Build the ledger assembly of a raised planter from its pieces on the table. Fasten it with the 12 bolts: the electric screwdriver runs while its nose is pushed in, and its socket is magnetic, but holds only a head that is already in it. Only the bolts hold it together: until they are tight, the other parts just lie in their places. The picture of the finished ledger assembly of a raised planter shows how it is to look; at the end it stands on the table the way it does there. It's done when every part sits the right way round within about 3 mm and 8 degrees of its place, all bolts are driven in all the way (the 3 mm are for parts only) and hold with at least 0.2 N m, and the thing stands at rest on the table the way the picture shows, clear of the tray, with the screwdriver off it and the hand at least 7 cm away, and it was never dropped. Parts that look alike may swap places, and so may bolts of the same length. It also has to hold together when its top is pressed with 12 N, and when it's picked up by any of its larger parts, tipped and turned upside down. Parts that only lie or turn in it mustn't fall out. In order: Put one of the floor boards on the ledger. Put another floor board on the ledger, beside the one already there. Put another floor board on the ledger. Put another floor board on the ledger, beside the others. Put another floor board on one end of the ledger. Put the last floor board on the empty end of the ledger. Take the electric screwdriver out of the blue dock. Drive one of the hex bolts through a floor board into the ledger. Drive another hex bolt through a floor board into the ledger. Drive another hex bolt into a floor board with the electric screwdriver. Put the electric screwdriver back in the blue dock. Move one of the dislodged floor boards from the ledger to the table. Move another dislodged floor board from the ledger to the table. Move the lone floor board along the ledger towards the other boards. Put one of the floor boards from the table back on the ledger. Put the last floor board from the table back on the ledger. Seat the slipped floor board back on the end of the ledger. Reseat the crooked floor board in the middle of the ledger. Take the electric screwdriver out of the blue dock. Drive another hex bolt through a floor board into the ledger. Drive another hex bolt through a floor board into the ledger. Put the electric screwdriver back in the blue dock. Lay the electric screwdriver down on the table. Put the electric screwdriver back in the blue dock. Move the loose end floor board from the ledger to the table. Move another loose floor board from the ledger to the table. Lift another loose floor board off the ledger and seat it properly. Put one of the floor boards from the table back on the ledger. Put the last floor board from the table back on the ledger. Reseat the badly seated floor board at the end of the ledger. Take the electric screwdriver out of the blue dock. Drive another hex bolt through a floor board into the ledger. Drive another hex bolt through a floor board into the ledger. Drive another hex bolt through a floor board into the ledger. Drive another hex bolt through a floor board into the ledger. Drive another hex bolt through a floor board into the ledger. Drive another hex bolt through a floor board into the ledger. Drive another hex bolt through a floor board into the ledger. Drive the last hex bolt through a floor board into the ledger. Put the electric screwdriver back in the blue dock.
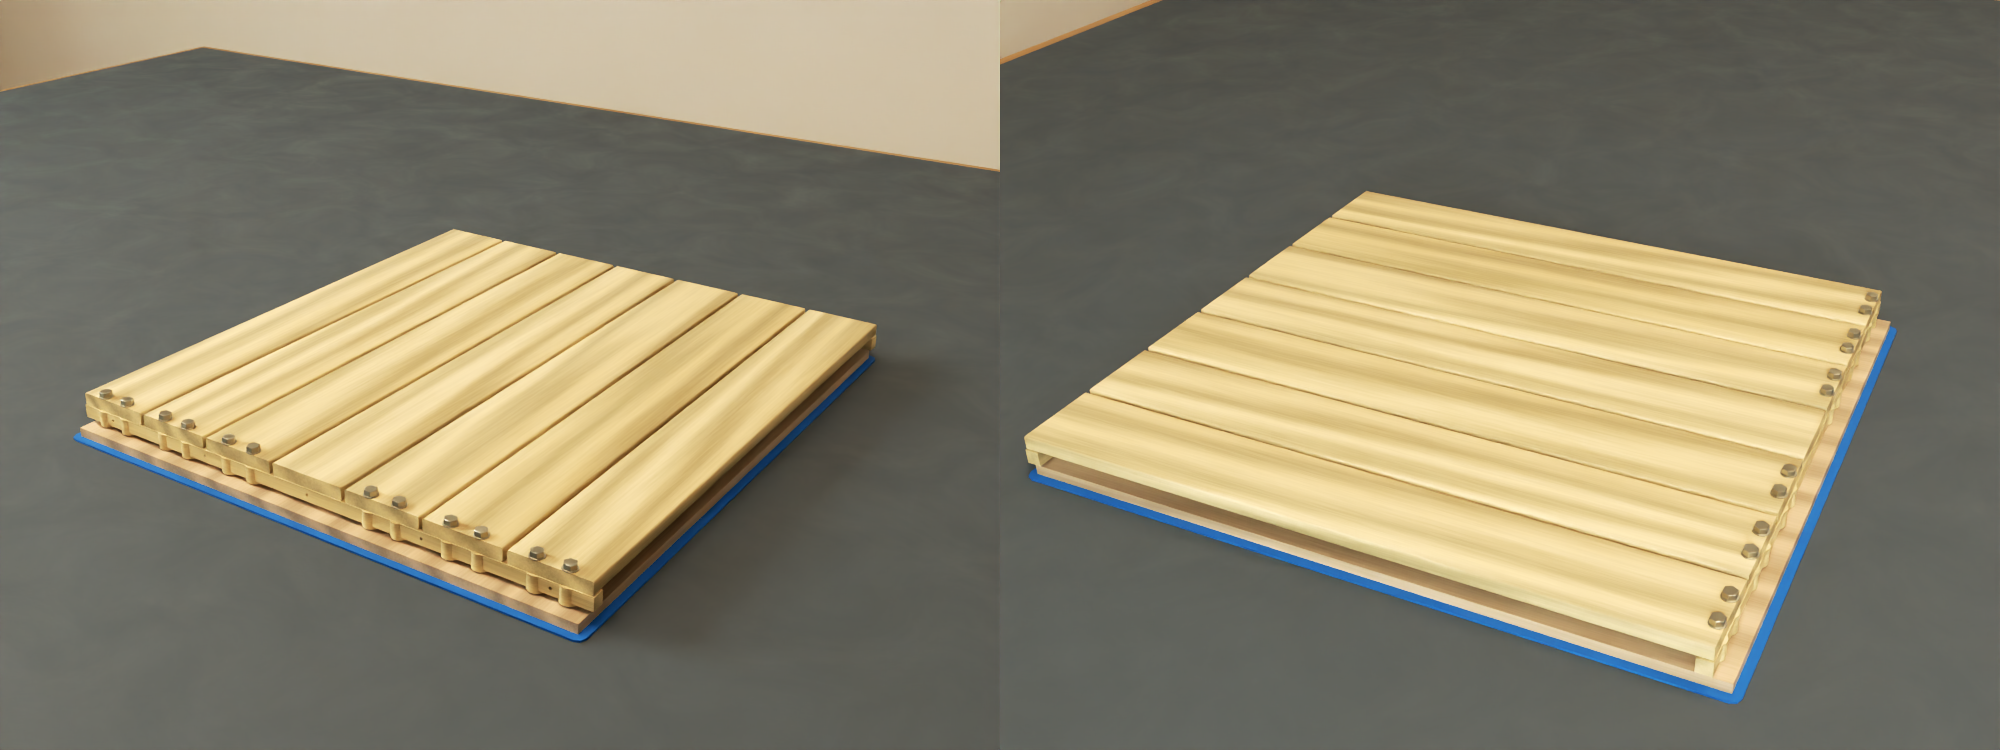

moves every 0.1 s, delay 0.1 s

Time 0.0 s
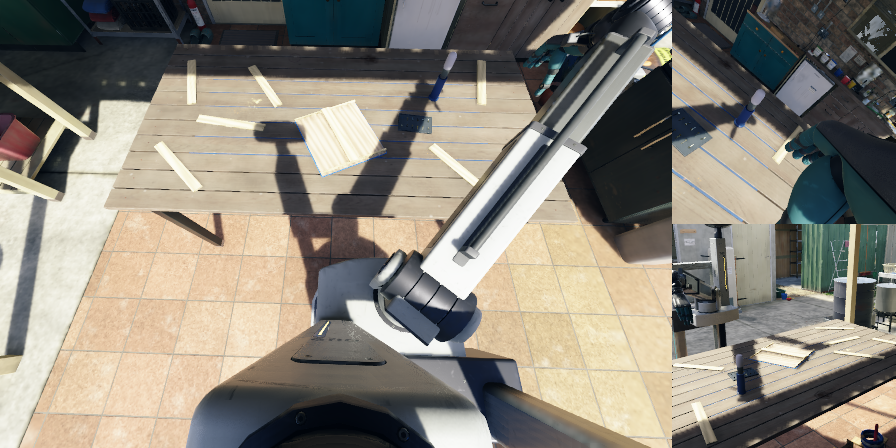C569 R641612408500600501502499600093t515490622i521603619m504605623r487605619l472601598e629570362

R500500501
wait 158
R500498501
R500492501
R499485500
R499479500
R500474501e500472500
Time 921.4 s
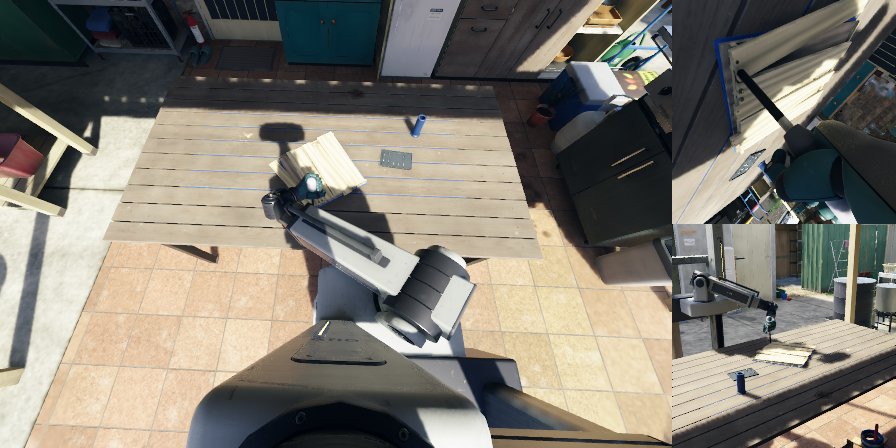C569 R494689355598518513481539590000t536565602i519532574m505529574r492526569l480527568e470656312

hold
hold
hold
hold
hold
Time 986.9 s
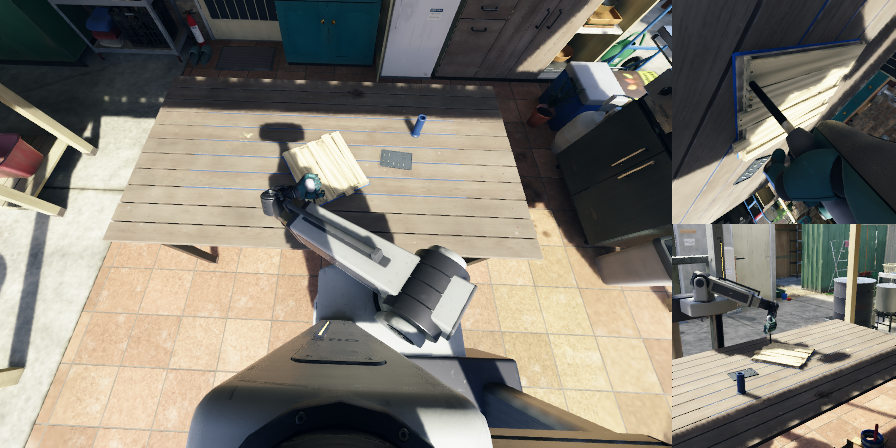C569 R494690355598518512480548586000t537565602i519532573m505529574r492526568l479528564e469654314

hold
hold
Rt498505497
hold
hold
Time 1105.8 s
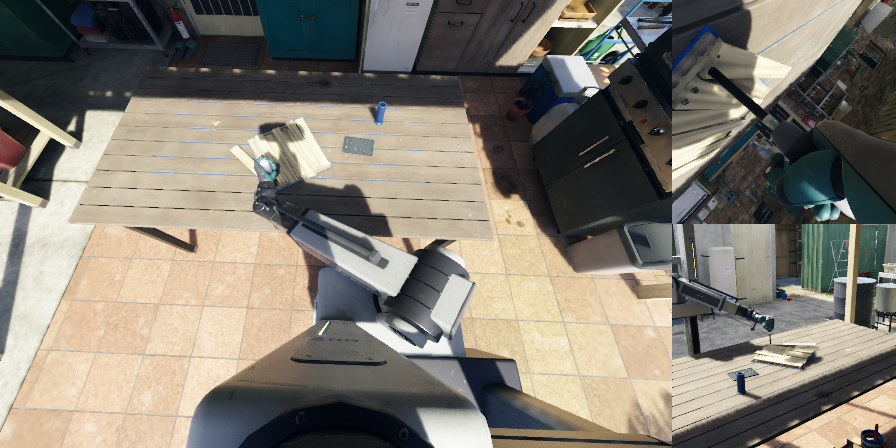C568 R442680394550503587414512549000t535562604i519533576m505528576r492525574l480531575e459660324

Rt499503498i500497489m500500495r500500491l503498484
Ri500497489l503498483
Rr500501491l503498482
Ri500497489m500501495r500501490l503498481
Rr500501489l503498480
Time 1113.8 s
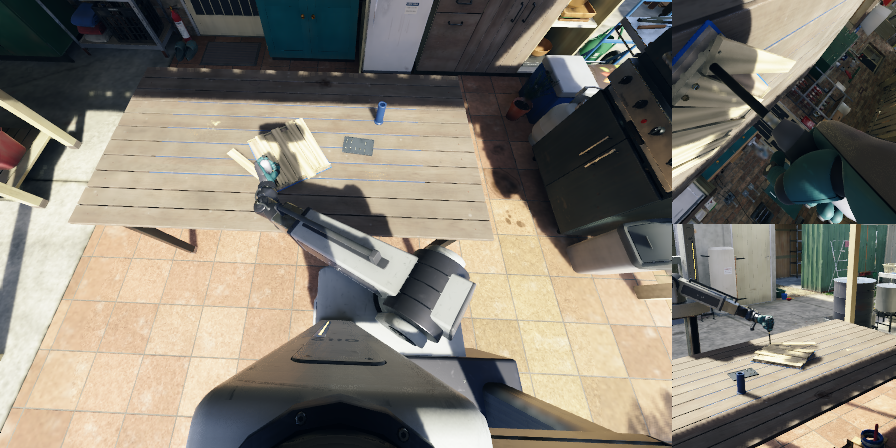C568 R442680394549502587413513548000t536563603i519531573m506529574r492525571l480528572e460660324

hold
hold
Ri500499493
hold
hold
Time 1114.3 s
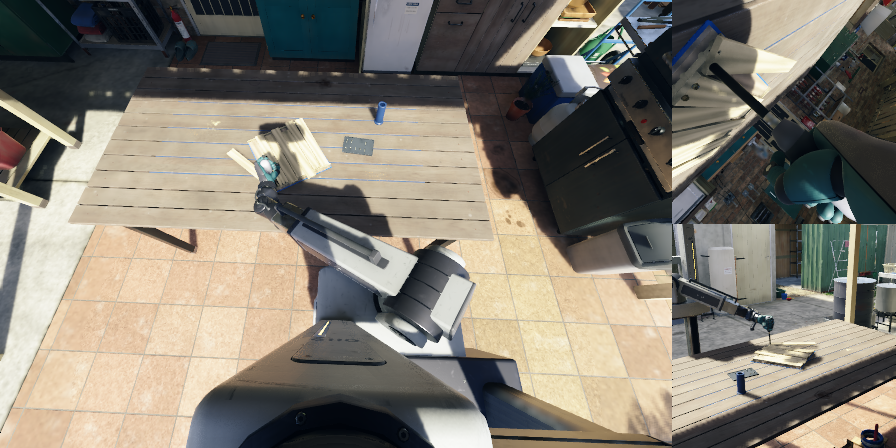C568 R442680394549502587413513548000t536563603i519531573m506529574r492525571l480528572e460660324

hold
hold
hold
hold
hold
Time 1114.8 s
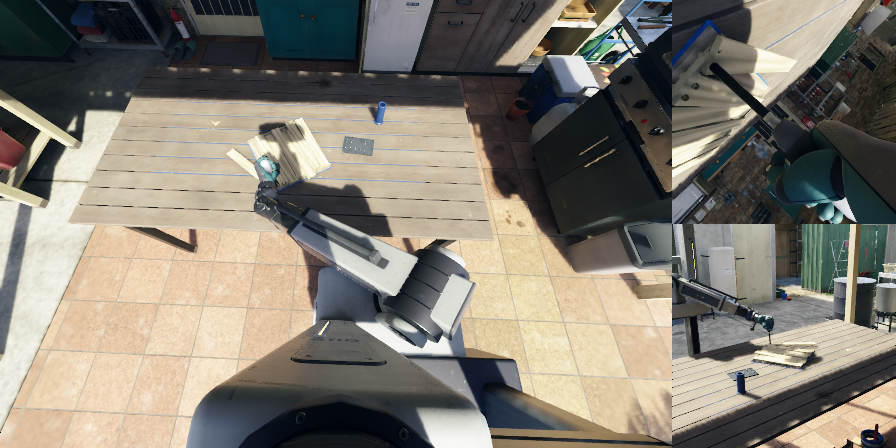C568 R442680394549502587413513548000t536563603i519531573m506529574r492525571l480528571e460660324

hold
hold
Ri501499494
hold
hold
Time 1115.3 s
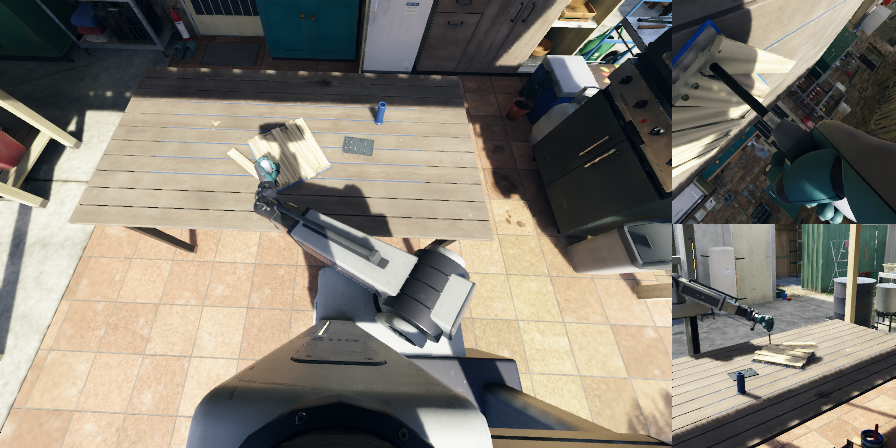C568 R442680394549502587413513549000t536563603i519531573m506529574r492525571l480528571e460660324

hold
hold
hold
hold
hold
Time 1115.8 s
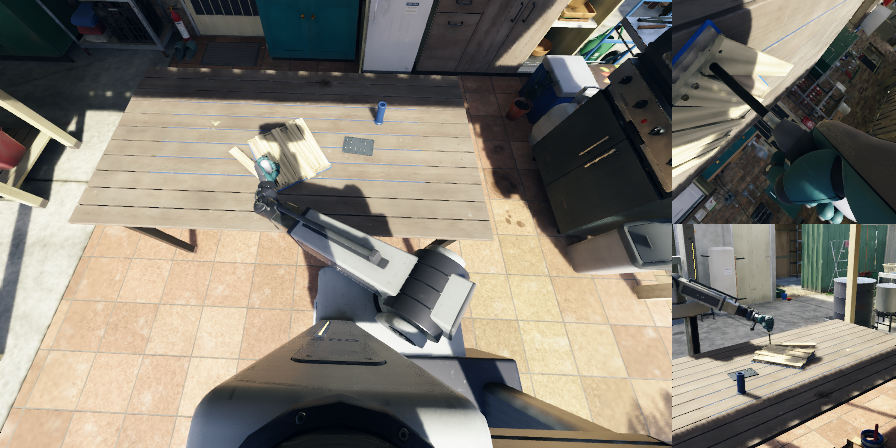C568 R442680394549502587414513549000t536563603i519531573m506529574r492526571l480528571e460660324

Rm500500498r499503482
hold
hold
hold
hold
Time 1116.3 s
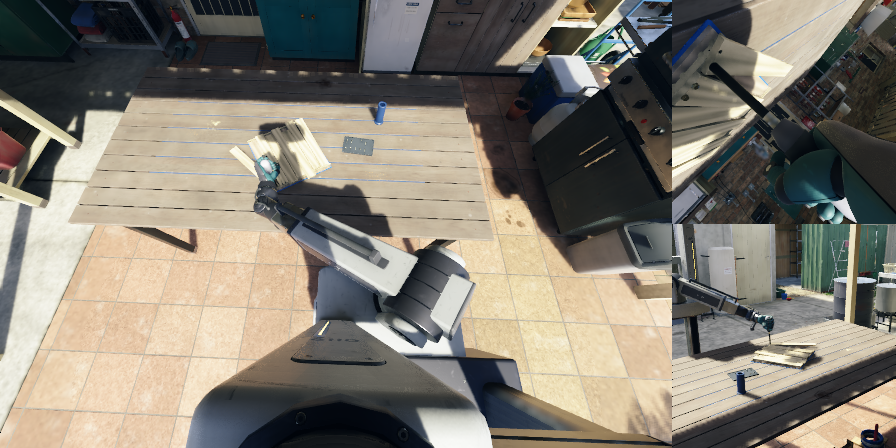C568 R442680394549502587414513549000t536563603i519531573m506529574r491526570l480527571e460660324

hold
hold
hold
hold
hold
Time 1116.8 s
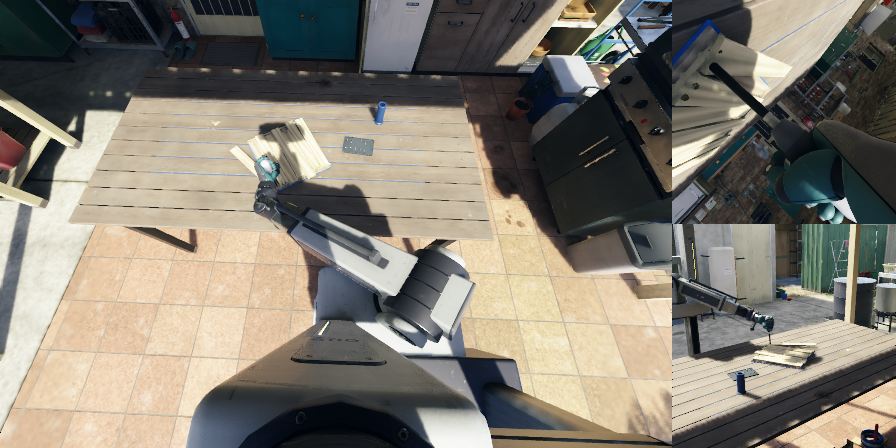C568 R442680394549502587414513549000t536563603i519531573m506529574r491526570l480527571e460660324

hold
hold
Rr500503482
hold
hold
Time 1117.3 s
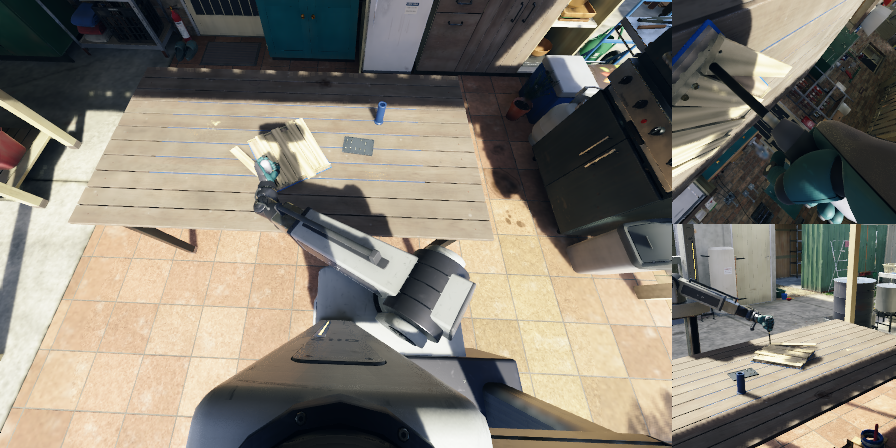C568 R442680394549502587414513549000t536563603i519531573m506529574r492526570l480527571e460660324

hold
Ri500499495r500503481
Rm500500499
hold
hold
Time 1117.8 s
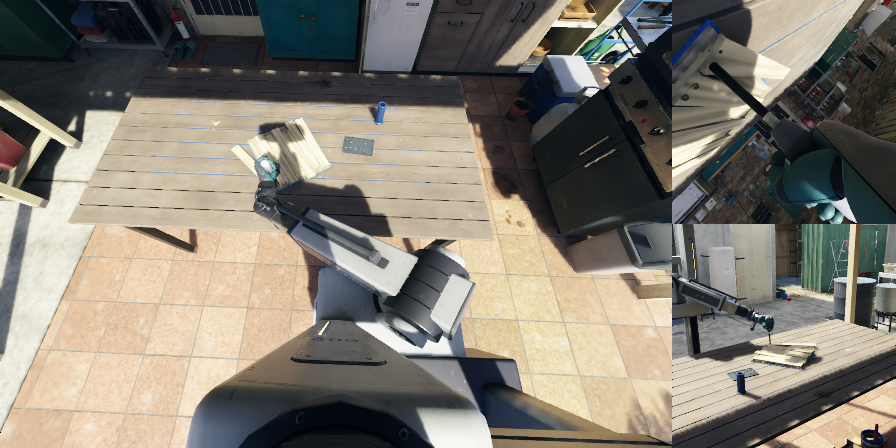C568 R442680394549503587414513549000t536563603i519531573m506529574r492526570l480527571e460660324

R500501500
R500501502499500501500
R500501503497500501500
R500501503497499501500
R501501504497499501500i501499495
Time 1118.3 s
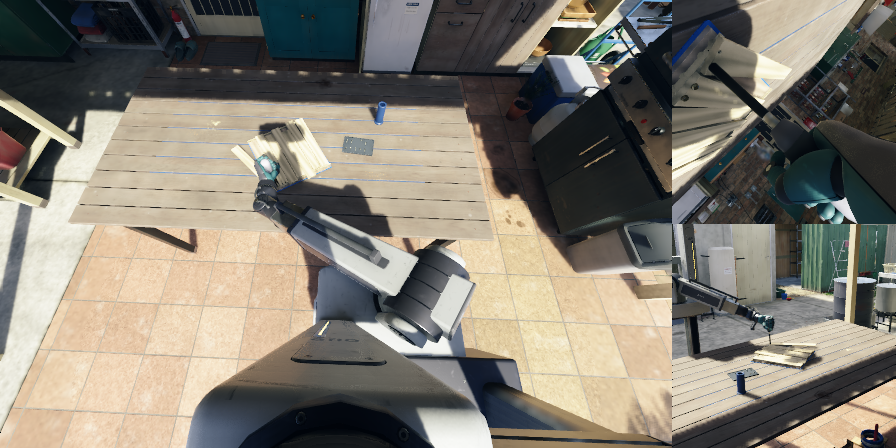C568 R442680395549505587413514548000t536563603i519531573m506529574r492526570l480527571e460659325

R501501504497500501500
R501501504497500501500
R501500505497500501500
R501500505497501501500
hold
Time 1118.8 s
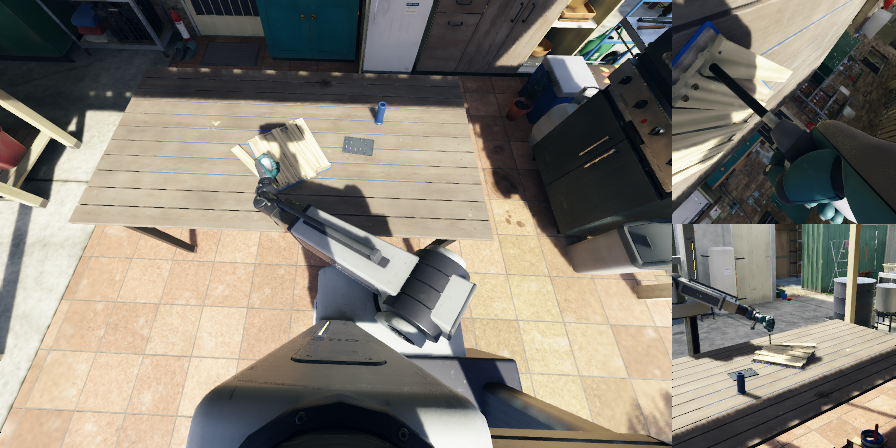C568 R442680396549507587413516547000t536563603i519532573m506529574r492526570l480527571e460658327

hold
hold
hold
Rr499502481
hold
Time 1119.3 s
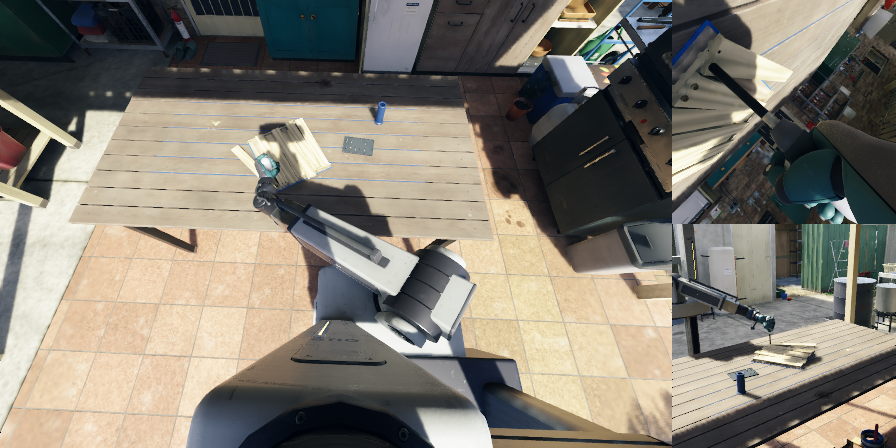C568 R442680396548507587413516547000t536563603i519532573m506529574r492526570l480527571e460658327

hold
hold
hold
hold
hold
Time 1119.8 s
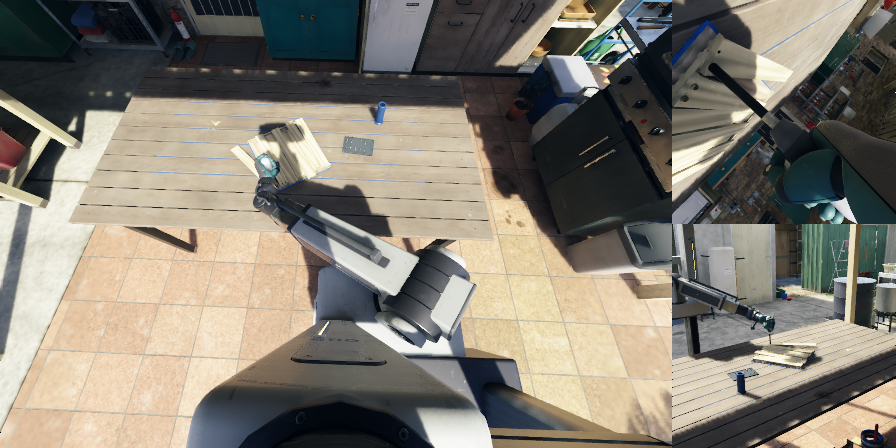C568 R442680396548507587413516547000t536563603i519532573m506529574r492525570l480527570e460658327

hold
hold
hold
Rl503500478
hold
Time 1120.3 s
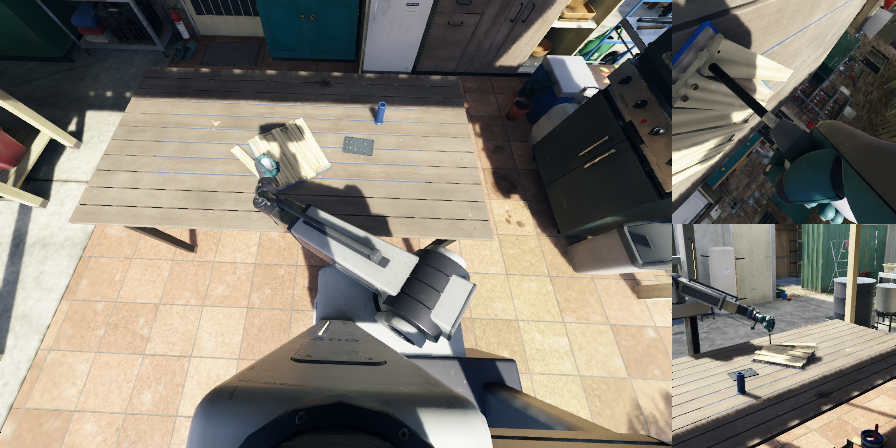C568 R442680396548508587413516547000t536563603i519532573m506529574r492525570l480527570e460658327

hold
hold
hold
hold
Rr500503482
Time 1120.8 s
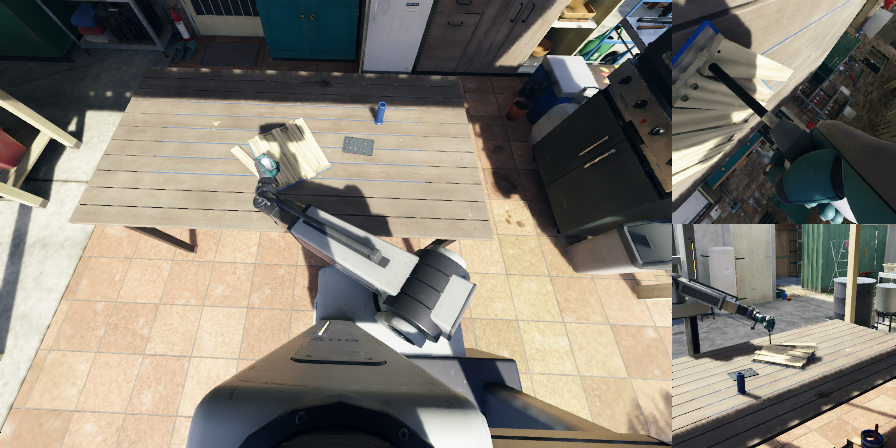C568 R442680396548507587413516547000t536563603i519532573m506529574r492525570l481527570e460658327

hold
hold
hold
hold
hold
